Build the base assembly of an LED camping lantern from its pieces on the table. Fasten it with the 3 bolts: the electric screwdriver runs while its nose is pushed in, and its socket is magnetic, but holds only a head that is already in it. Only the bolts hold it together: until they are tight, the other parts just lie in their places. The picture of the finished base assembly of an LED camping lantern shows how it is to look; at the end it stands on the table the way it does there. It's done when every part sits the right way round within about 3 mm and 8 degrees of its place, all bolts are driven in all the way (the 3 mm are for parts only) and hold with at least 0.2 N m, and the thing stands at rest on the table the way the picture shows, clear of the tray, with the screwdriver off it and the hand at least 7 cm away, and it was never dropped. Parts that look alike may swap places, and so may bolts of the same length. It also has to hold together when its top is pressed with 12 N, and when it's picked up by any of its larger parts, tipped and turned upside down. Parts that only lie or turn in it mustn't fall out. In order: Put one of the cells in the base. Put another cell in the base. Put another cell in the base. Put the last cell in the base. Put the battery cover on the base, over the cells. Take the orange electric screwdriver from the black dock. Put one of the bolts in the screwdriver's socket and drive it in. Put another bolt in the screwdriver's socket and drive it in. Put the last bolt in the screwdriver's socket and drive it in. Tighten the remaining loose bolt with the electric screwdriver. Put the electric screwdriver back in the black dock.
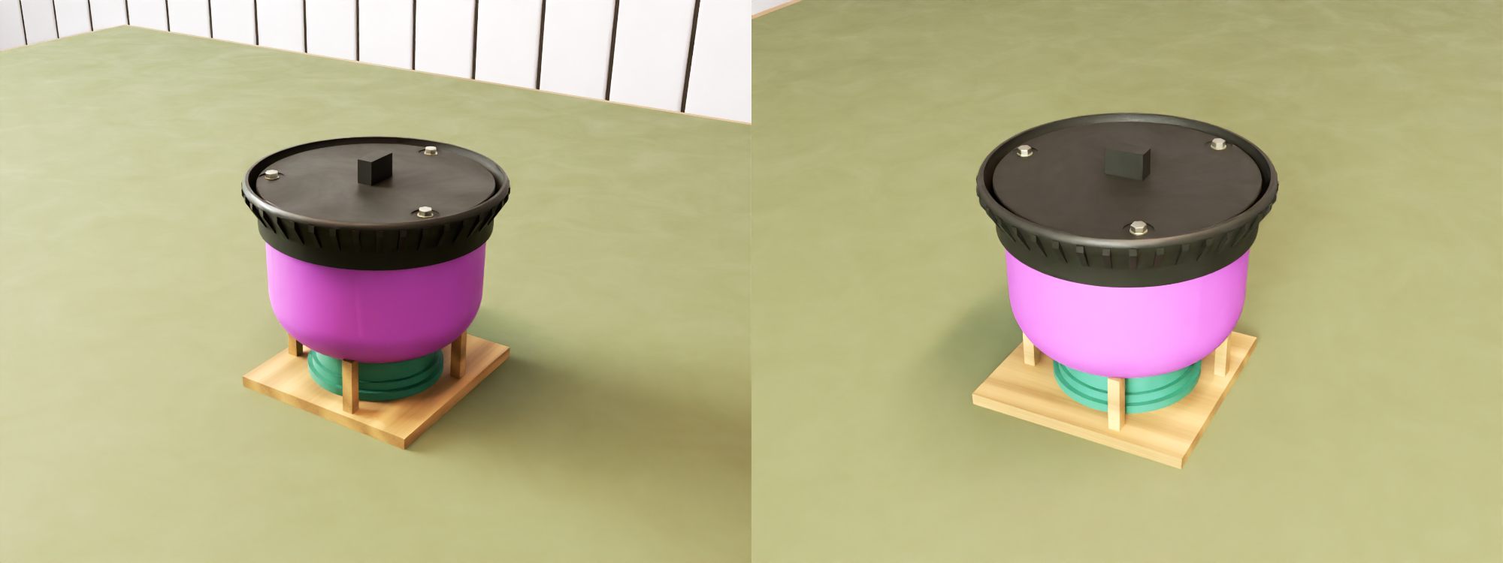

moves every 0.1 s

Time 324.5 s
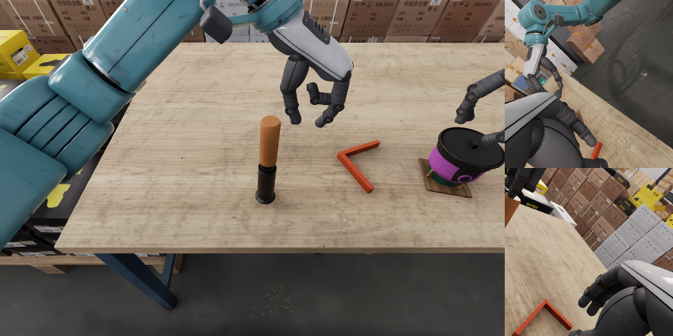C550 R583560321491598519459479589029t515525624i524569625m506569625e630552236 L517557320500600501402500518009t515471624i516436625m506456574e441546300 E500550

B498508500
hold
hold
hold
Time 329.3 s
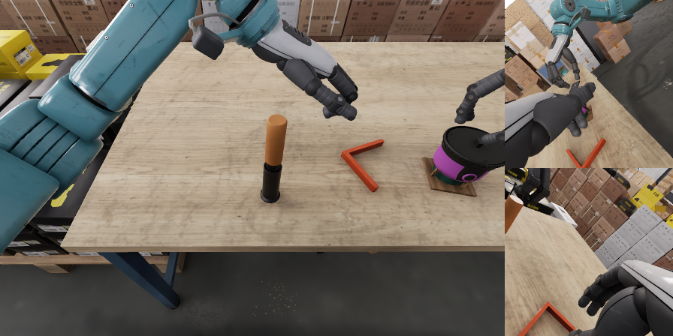C550 R587562322491598519459479589029t515525624i524569625m506569625e634553237 L519561324512599491401512496000t564404580i523420605m505416611e438554301 E500550

L494505503492485492500
L494505504492486492500
L495505504491486492500
L495506503491486492500
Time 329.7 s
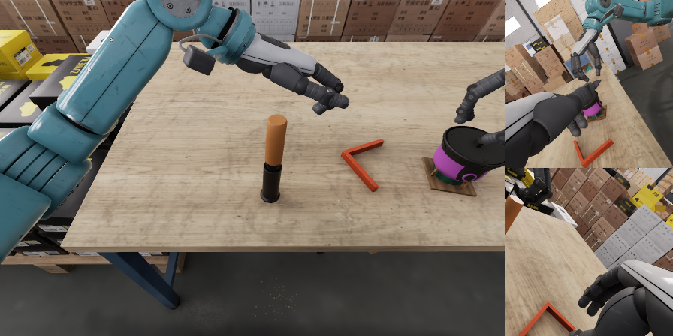C550 R587562322491598519459479589029t515525624i524569625m506569625e634553237 L518563325526595483406521473000t564404580i523420605m505416611e432562299 E500550

L494506503491486491500
L494506503491487491500
L494506503491487491500
L494506503491487491500
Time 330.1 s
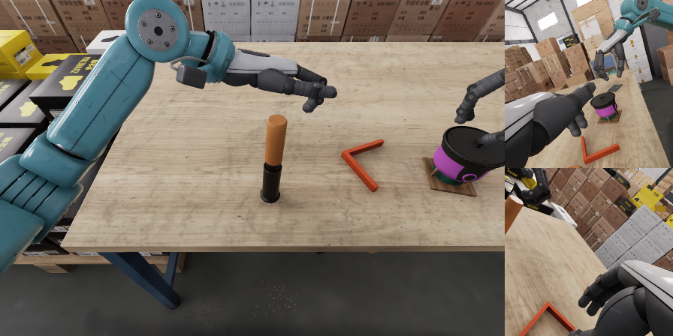C550 R587562322491598519459479589029t515525624i524569625m506569625e634553237 L516565326542588477417528452000t564404580i523420605m505416611e426570295 E500550

L494507503491487491500
L494506503491487491500
L494506503491487491500
L494506503491487490500
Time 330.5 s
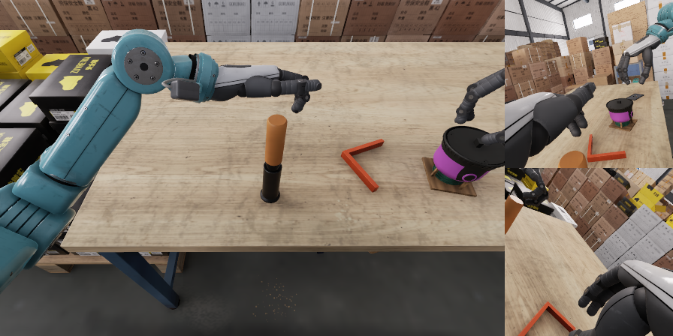C550 R587562322491598519459479589029t515525624i524569625m506569625e634553237 L514567327558578476432530434000t564404580i523420605m505416611e422578289 E500550

L494507502490488490500
L494507502490488490500
L494507502491488490500
L494507503491488489500
